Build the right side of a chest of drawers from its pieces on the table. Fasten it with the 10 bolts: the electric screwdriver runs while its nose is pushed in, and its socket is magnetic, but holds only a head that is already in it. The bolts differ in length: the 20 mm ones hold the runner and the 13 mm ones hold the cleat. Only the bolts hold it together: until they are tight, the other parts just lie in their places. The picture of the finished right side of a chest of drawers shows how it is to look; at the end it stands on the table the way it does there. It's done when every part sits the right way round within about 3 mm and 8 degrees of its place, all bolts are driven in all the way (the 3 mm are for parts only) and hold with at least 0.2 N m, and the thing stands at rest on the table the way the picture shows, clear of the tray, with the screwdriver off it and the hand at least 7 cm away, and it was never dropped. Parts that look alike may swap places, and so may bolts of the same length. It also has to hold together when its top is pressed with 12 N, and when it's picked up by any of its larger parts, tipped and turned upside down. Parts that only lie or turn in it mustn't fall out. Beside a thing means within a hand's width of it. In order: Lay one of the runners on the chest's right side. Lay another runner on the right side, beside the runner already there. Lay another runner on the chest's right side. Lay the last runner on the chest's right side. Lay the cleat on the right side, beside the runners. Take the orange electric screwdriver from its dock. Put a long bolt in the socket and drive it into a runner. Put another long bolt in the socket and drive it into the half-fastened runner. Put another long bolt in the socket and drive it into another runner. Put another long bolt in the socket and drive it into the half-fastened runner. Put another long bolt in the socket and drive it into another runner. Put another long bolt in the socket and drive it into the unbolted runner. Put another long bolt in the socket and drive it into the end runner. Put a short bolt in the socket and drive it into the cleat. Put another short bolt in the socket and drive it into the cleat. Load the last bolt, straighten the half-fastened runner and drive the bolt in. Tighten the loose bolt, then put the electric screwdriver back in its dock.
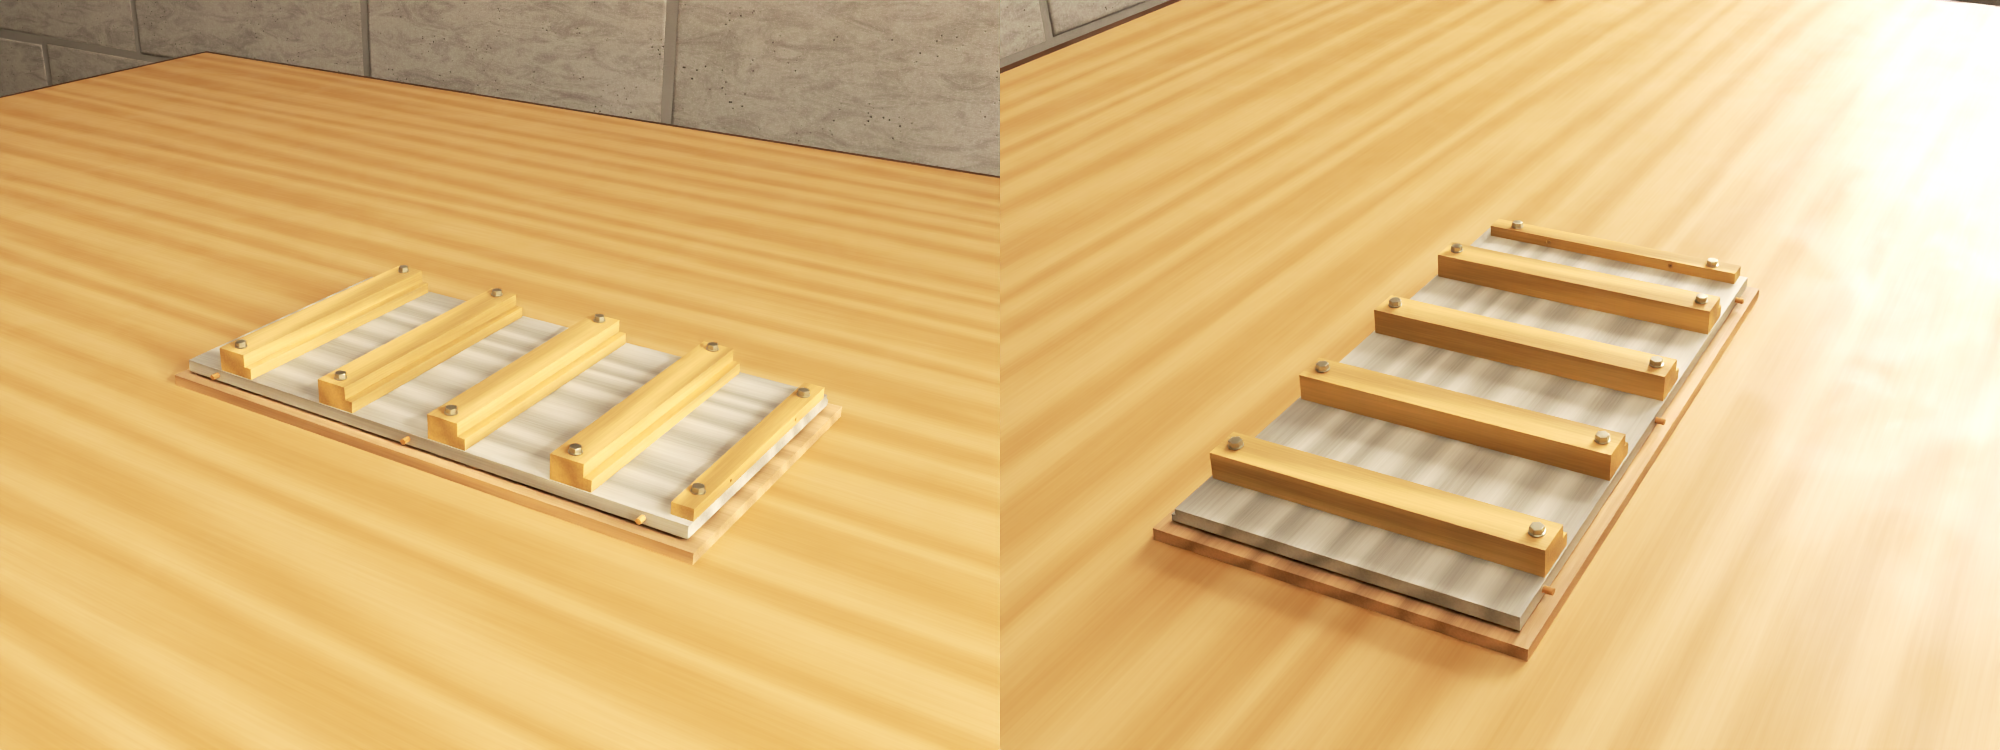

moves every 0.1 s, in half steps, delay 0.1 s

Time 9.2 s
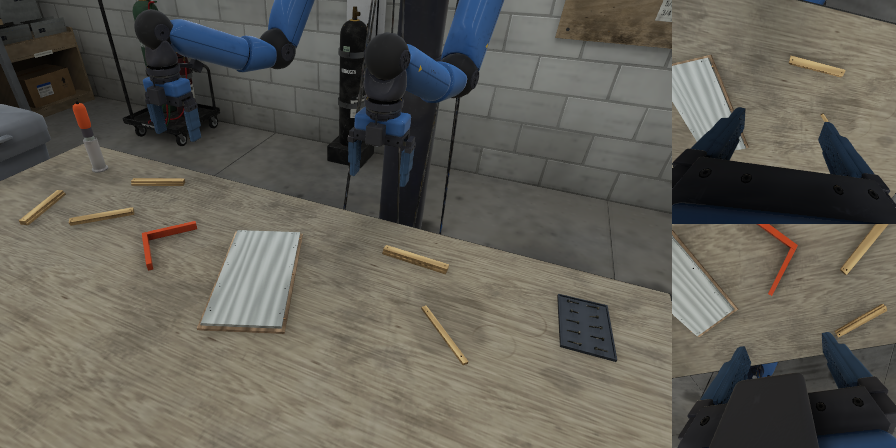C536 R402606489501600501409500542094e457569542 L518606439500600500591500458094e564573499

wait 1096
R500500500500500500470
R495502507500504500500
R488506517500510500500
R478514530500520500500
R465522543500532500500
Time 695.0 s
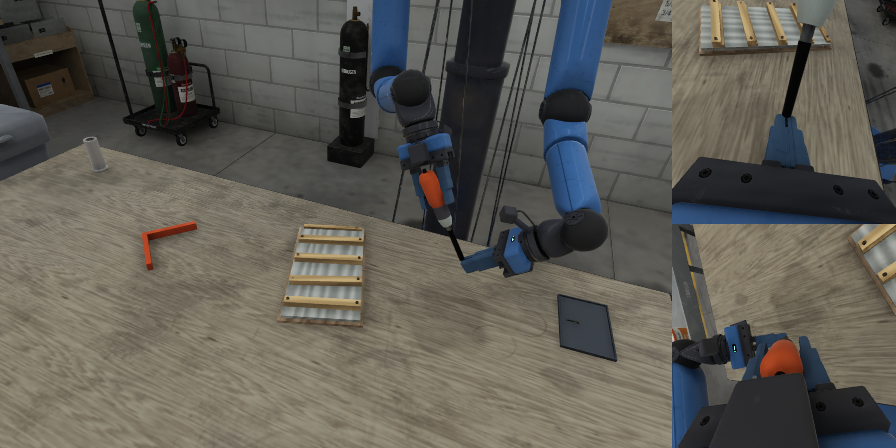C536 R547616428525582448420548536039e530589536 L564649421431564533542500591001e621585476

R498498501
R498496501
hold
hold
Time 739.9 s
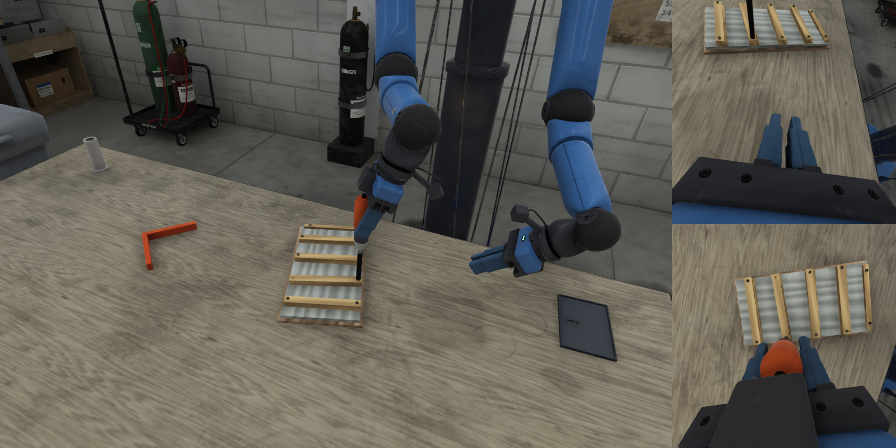C536 R508625422462593503499497600039e530574499 L568647419430564533542500591011e622585475

R500504500500464500500
R500504500500464500500
R500504500500466500500
R501504502500466500500
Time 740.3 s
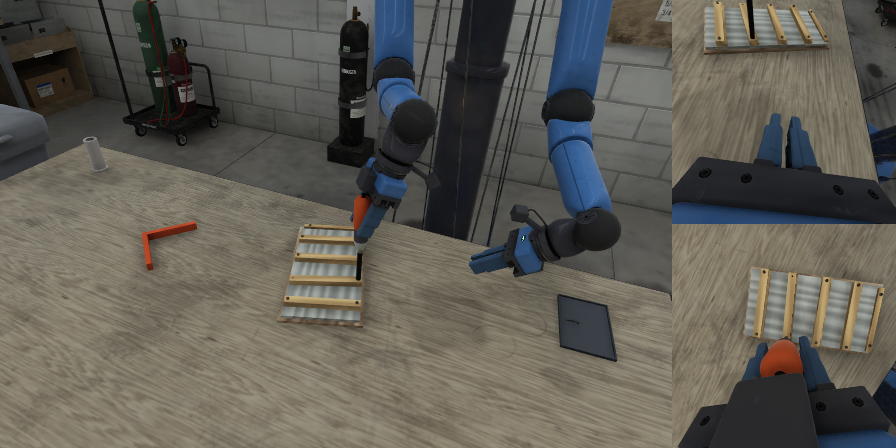C536 R508625422464593492473497596039e530578505 L568647419430564533542500591011e622585475

R501504502500464500500
R500504500500464500500
R500504500502466499500
R500504500502466499500
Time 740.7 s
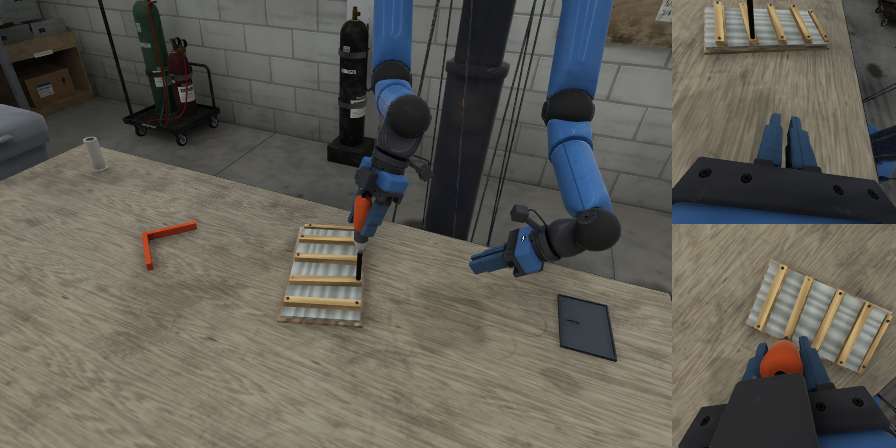C536 R508625421467593483448497586039e529581511 L568647419430564533542500591011e622585475

R500506500500464500500
R500504500500464500500
R500504500500466500500
R500504500500466500500
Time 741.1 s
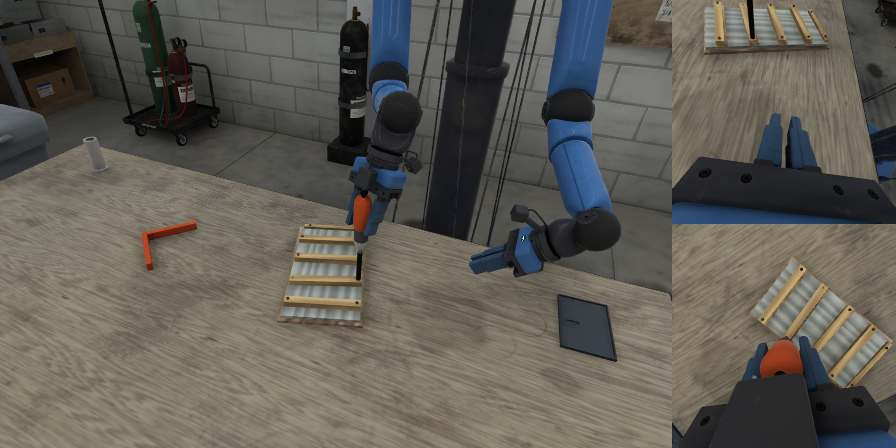C536 R508625421473593475428497569039e528583515 L568647419430564533542500591011e622585475

R500504500502464499500
R500504500500464500500
R503504500500466500500
R503504500500466500500
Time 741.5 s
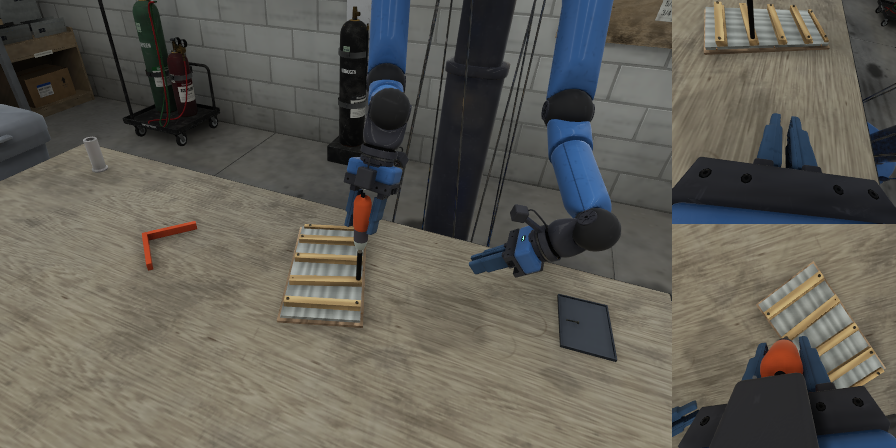C536 R508625421480593469412497547039e527584518 L568647419430564533542500591011e622585475

R501504502500464500500
R501504502502464499500
R500504500502466499500
R501504502502466499500
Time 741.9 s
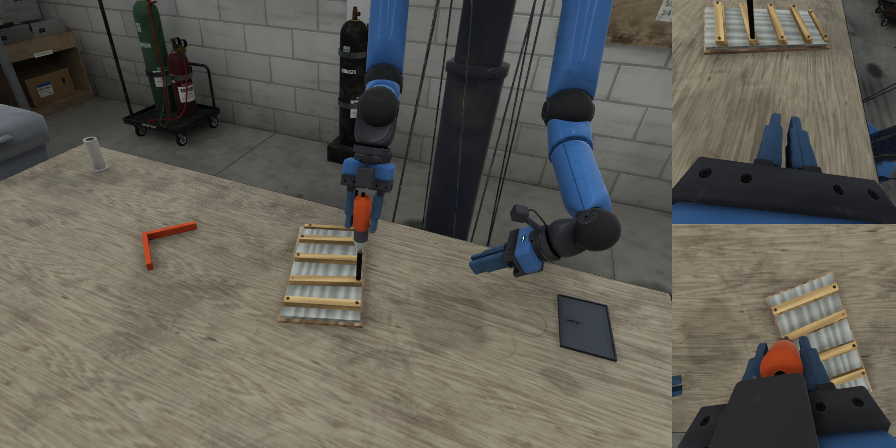C536 R508625421489593465403497523039e525585520 L568647419430564533542500591011e622585475

R501504502500464500500
R501504502500464500500
R501504502502466499500
R501504502502466499500
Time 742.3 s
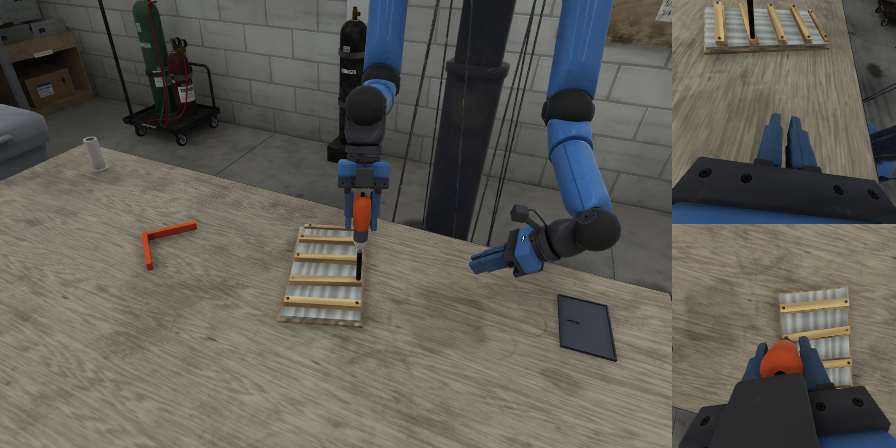C536 R509625421499593463400498496039e524585521 L568647419430564533542500591011e622585475

R501504502502464499500
R501504502502464499500
R501504502500466500500
R502504503501466502500
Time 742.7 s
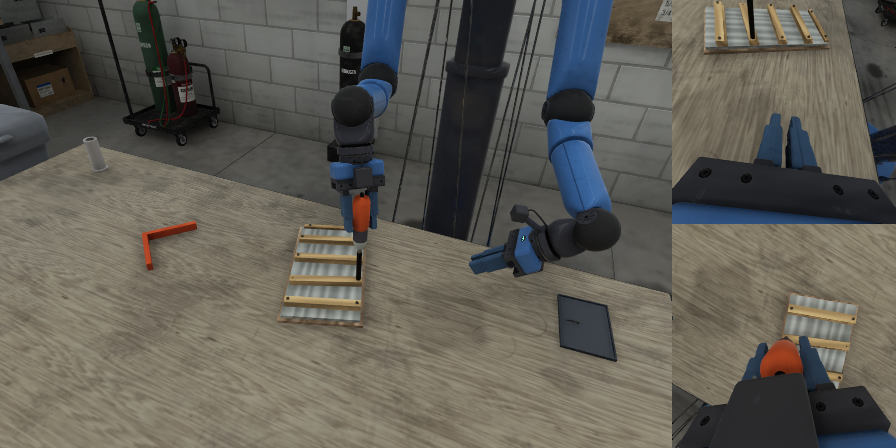C536 R509625421509593464405498470039e522584519 L568647419430564533542500591011e622585475

R501504502502464499500
R501504502502464499500
R501504502503466500500
R501504502500466500500
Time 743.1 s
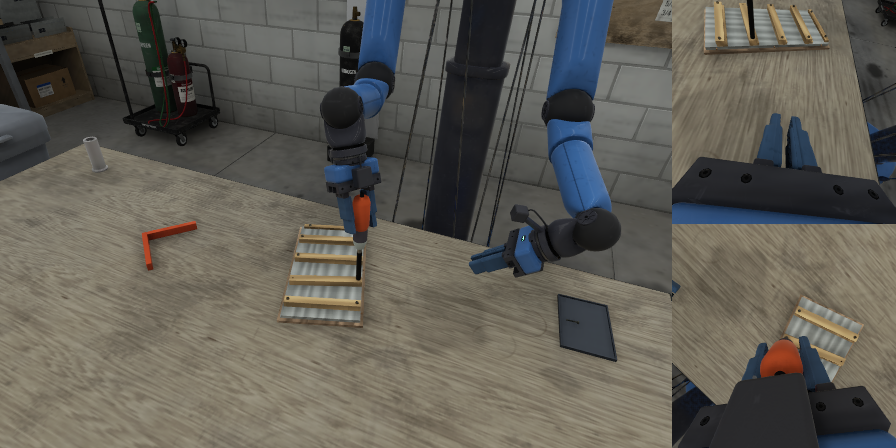C536 R509625421518593468416498446039e520583517 L568647419430564533542500591011e622585475

R501504504500464500500
R502504503500464500500
R501504502503466500500
R501504502503466500500
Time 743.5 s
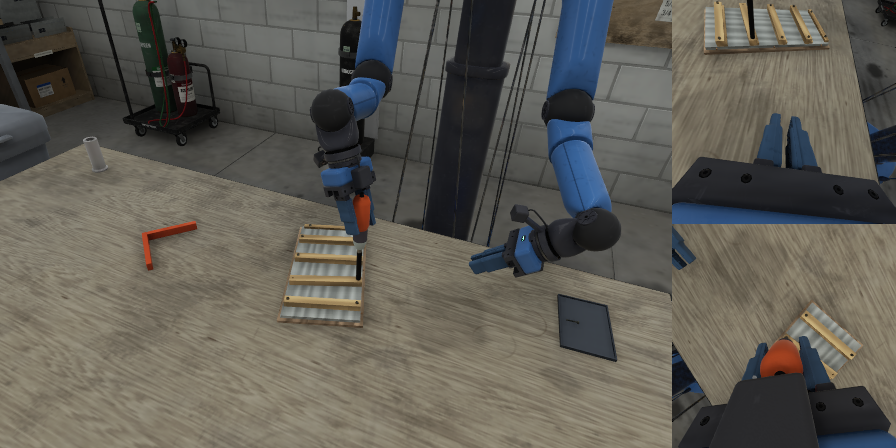C536 R509625421526593474433498426039e517581513 L568647419430564533542500591011e622585475

R500504503502464499500
R500504503502464499500
R501504504500466500500
R501504504500466500500
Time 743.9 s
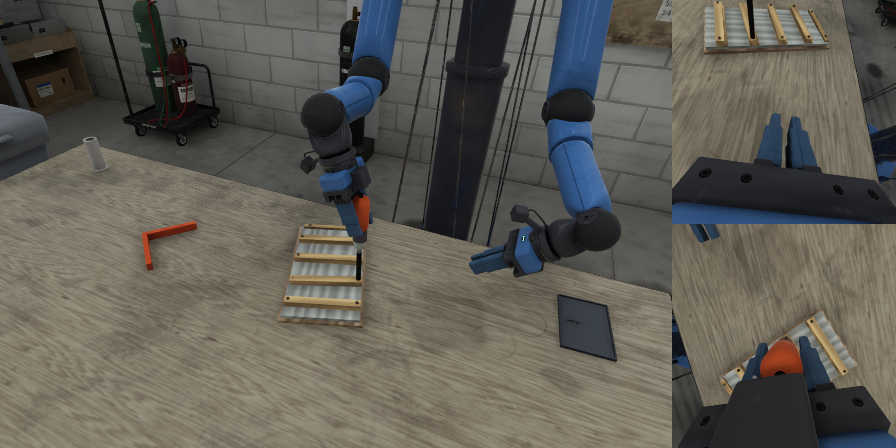C536 R509625421533593482455499411039e515578508 L568647419430564533542500591011e622585475

R501504504501464502500
R501504502503464500500
R500504503503466500500
R501504504501466502500
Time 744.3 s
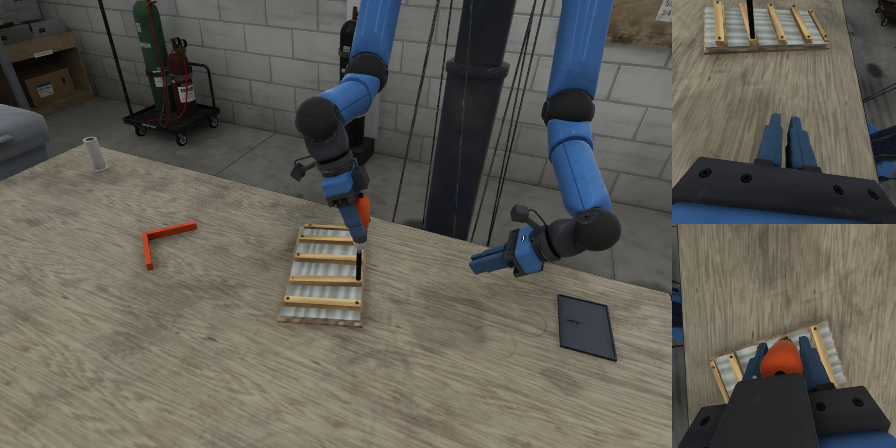C536 R509625421536593491480499402039e513575503 L568647419430564533542500591011e622585475

R501504504501464502500
R500502503503464500500
R500502503502464499500
R500504503500464500500
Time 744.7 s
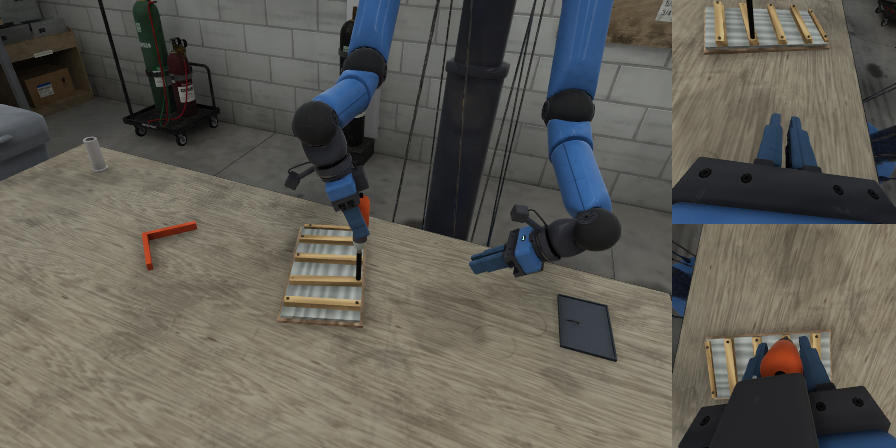C536 R509625421538593501507498400039e512570498 L568647419430564533542500591011e622585475

R500504503501466502500
R500502503501466502500
R500502503501466502500
R498504501501466502500
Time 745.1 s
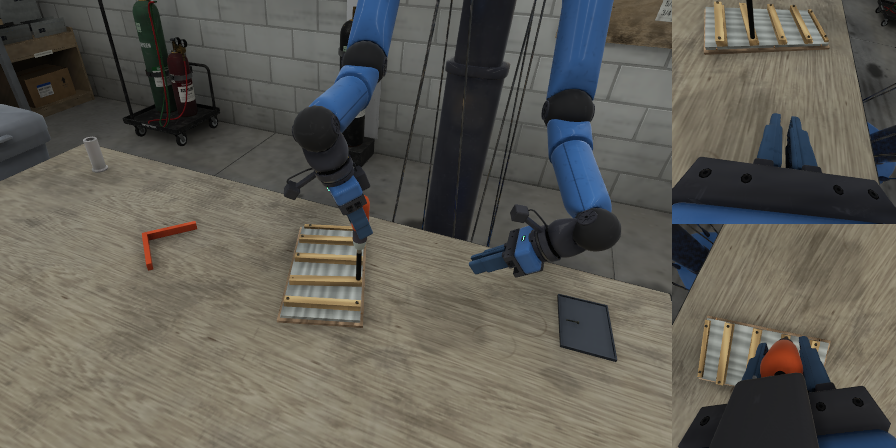C536 R509625422536593511533498405039e511566493 L568647419430564533542500591011e622585475

R498502501500466500500
R500502503500468500500
R500502503501476502500
R500502503501484502500
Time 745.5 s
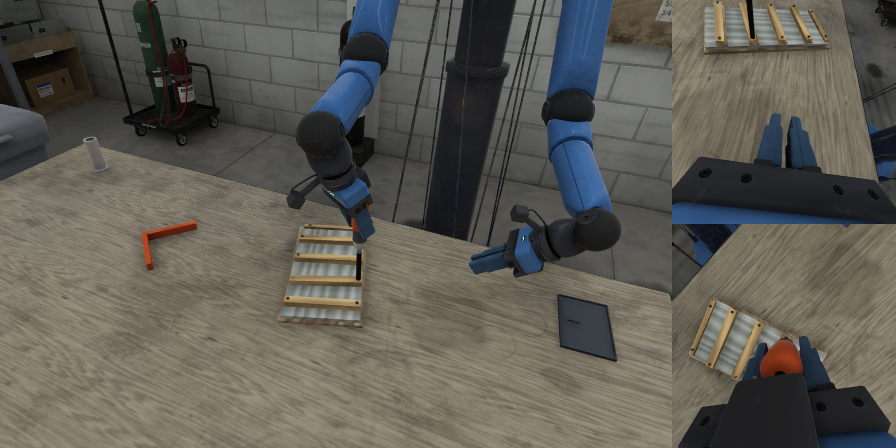C536 R509625422533593519554498416039e511561488 L568647419430564533542500591011e622585475

R498502501500492500500
R498502501500496500500
hold
hold
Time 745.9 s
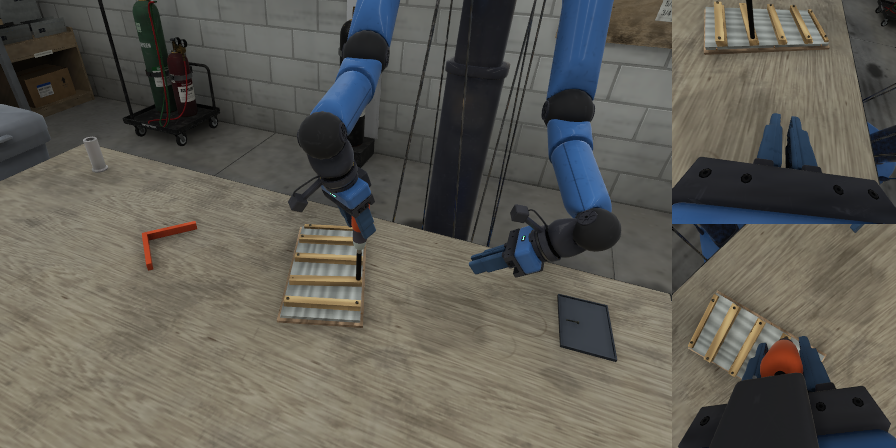C536 R509625422531593521559498419039e511559486 L568647419430564533542500591011e622585475

hold
hold
hold
hold
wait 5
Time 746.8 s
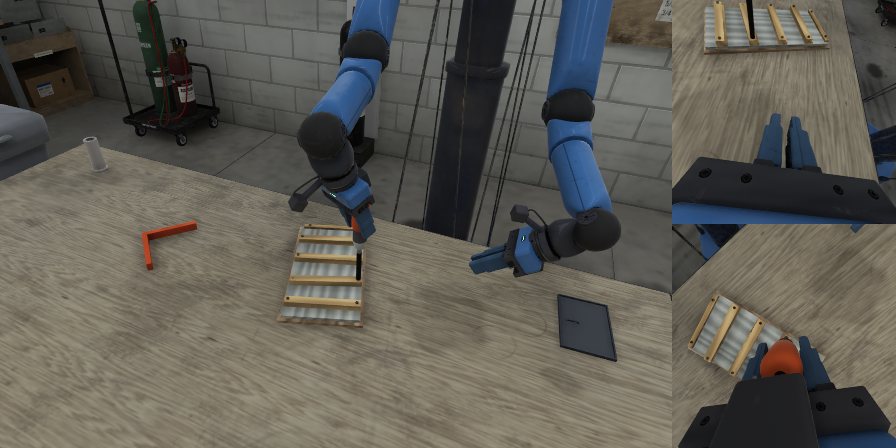C536 R509625422531593521559498419039e511559486 L568647419430564533542500591011e622585475

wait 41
R500502503
R501502504498500501500
R501502507494500499500
R498502514489500499500
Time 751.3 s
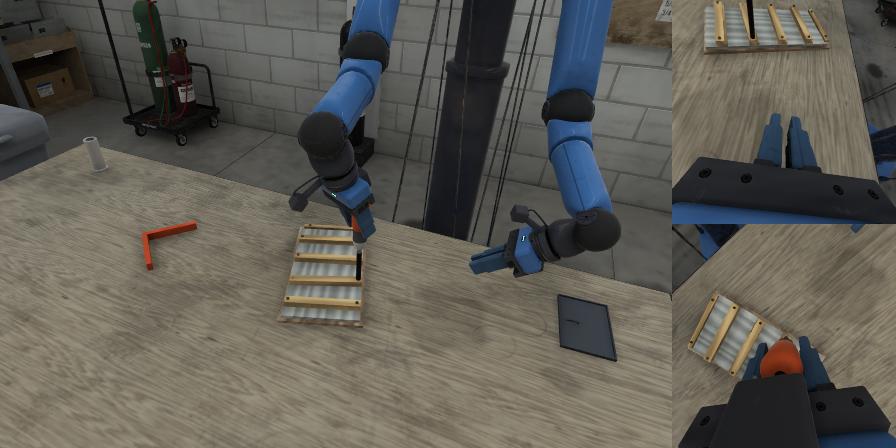C536 R509625422531593521559498419039e512560487 L568647419430564533542500591011e622585475

R497502522482500499500
R498502530476500499500
R497504532472500497500
R496506534472500497500
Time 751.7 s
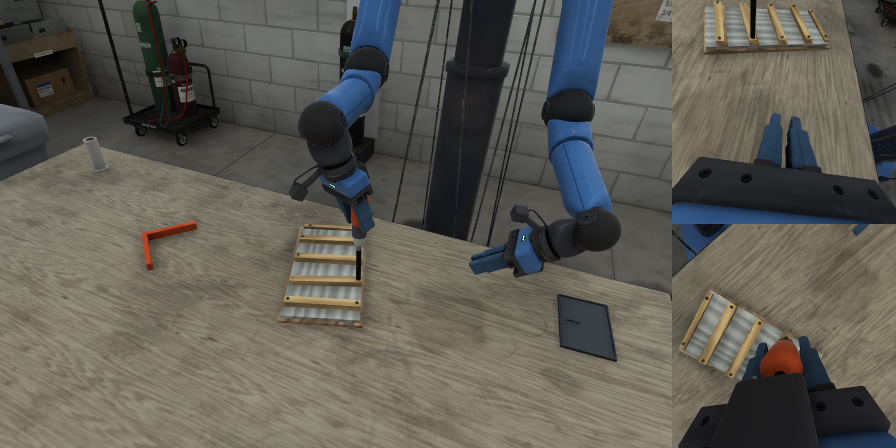C536 R509625426532594508559487420039e513571499 L568647419430563533542500591011e622585475

R496508534472500497500
R497510532472500497500
R498510530476500499500
R500506526482500499500
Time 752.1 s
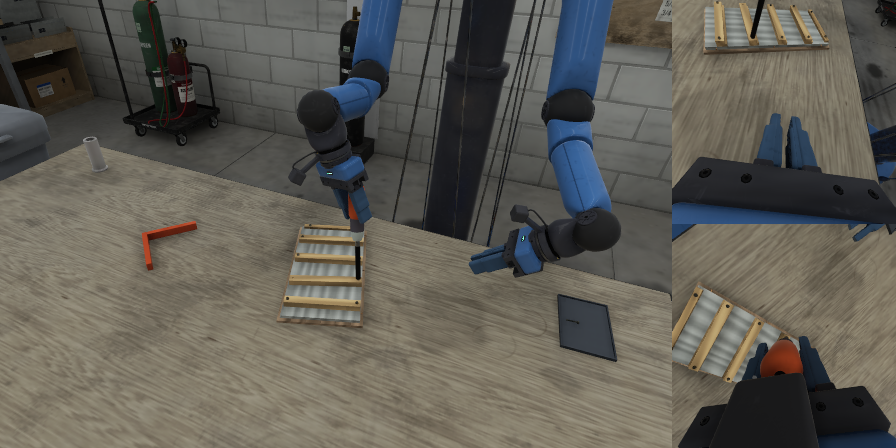C536 R508627434535593486558467425039e516582517 L568647419430563533543500591011e622585475

R498498520489500499500
R498490514492500499500
R499482508
R500478503
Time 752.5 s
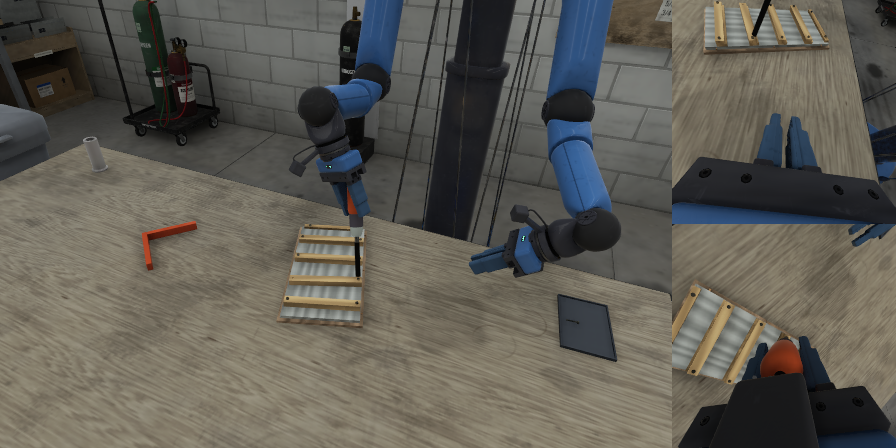C536 R508627438535591476558459429039e518586526 L568647419430564533542500591011e622585475

R501480502
R500484503
R500490503
hold
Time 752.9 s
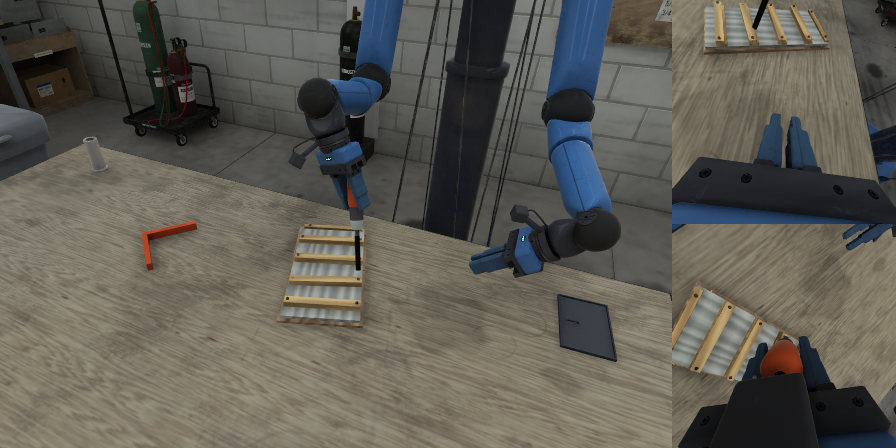C536 R508623439535590476558459429039e518586526 L568647419430564533542500591011e622585475

hold
hold
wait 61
L504500499494504502500
L510502497487512503500
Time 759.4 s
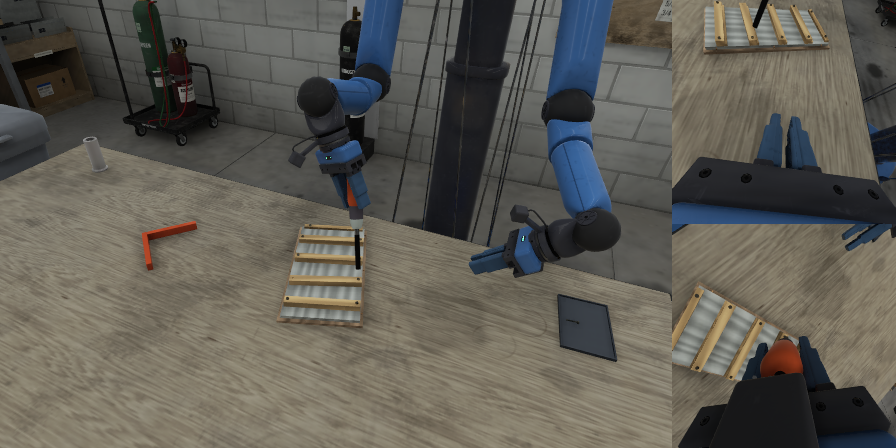C536 R508623439535590476558459430039e518586526 L568647419430564533543500590011e622585475

L518504494474522503500
L525504490463532501500
L530506489454542503500
L533510487447550504500
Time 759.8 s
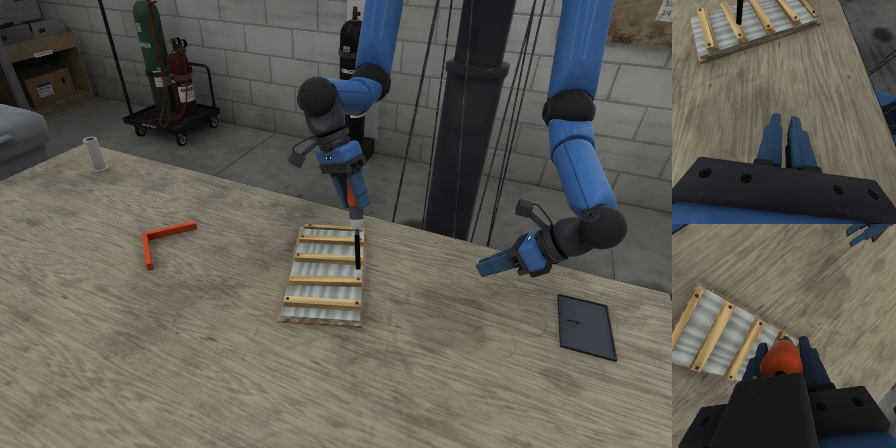C536 R508623439535590476558459430039e518586526 L572648417435569531560521577011e622585475

L537510486446556502500
L539506485448558502500
L538508483452558500500
L536510484453560499500
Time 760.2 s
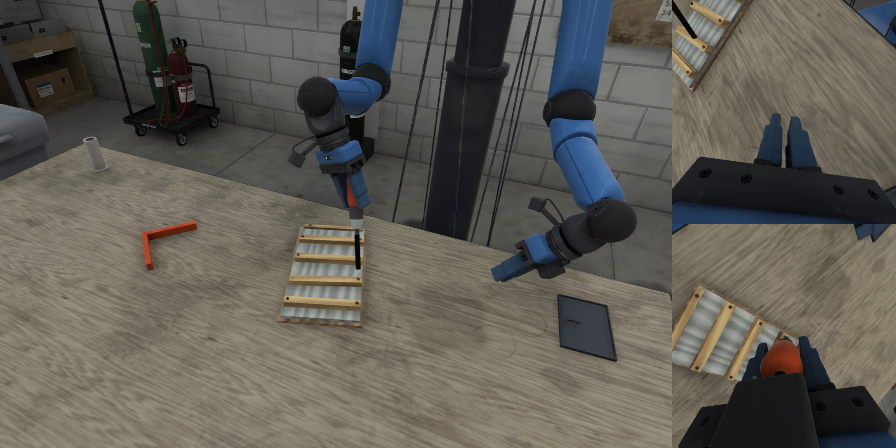C536 R508623439535590476558459430039e518586526 L580650414446580527583546532011e623585475

L535508486456562499500
L536508484458564498500
L538508483459566496500
L538508483461566495500
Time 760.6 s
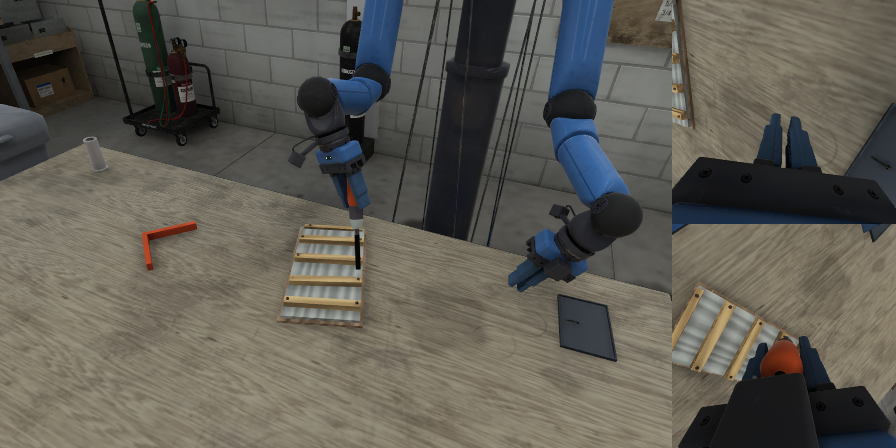C536 R508623439535590476558459430039e518586526 L588652410459589521585546474011e623585476

L538508483465566494500
L537508486467568493500
L536506484468570492500
L537508486471572489500
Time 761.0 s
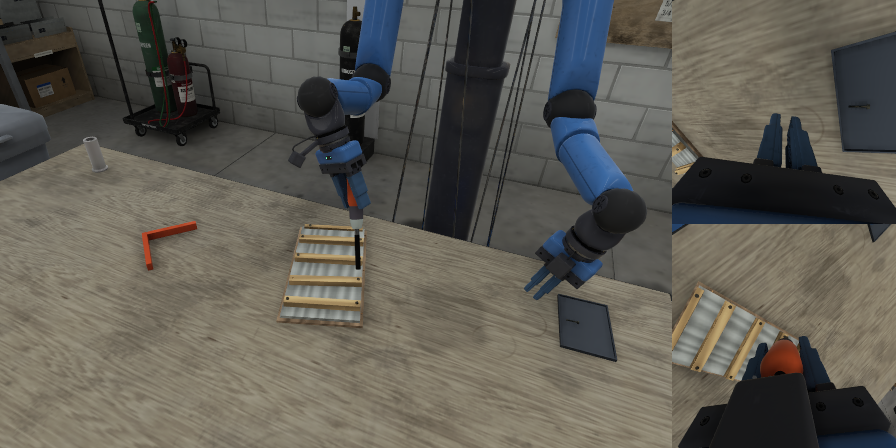C536 R508623439535590476558459430039e518586526 L597654407472595515559529425011e623585476

L538508483474572490500
L536508482477572487500
L536506482479572486500
L536506484482572486500
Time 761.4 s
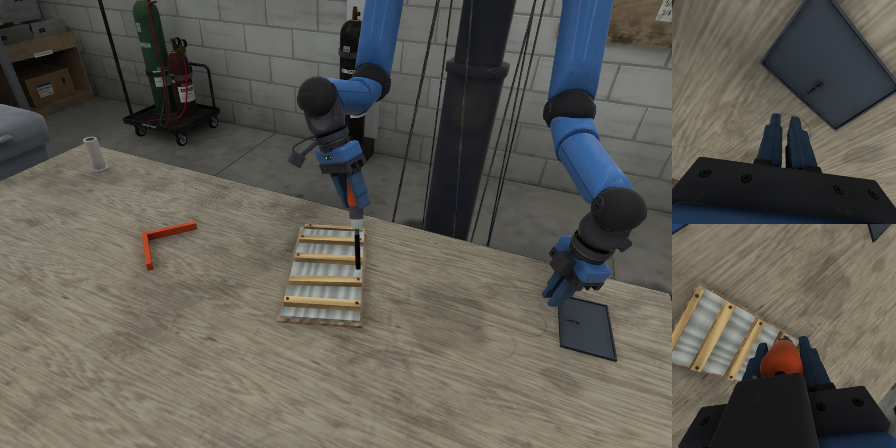C536 R508623439535590476558459430039e518586526 L605656403487599508510509401011e623585476

L534504488487566487500
L529502488490558487500
L520502490493542491500
L512502496495526494500
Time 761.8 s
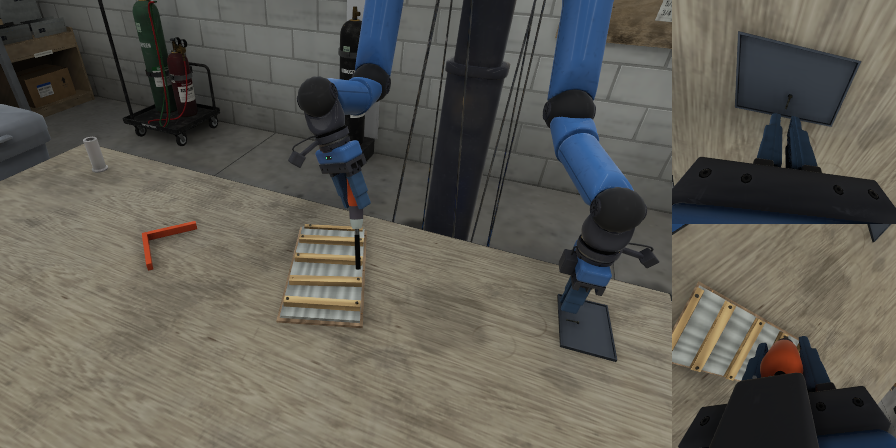C536 R508623439535590476558459430039e518586526 L612657400499600502463502407011e623586476

L506500498498512497500
L502500499
hold
hold
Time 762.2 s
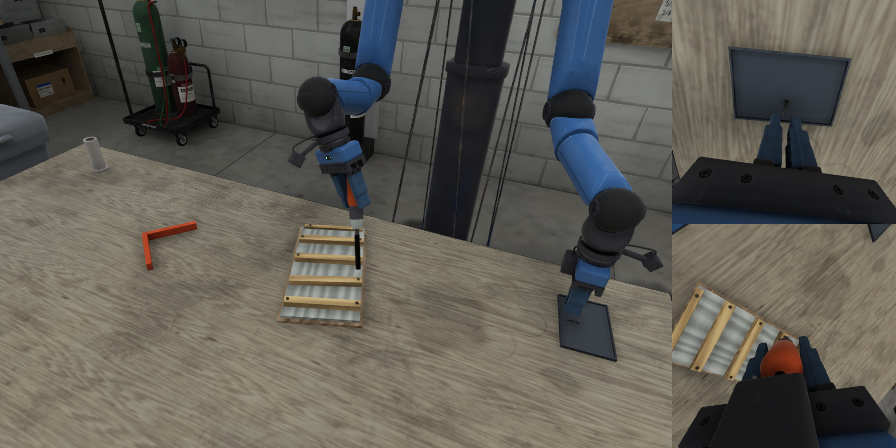C536 R508623439535590476558459430039e518586526 L613657399501600501456501410011e623586477

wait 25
L501500502
L503504500
L504512499
L508520497
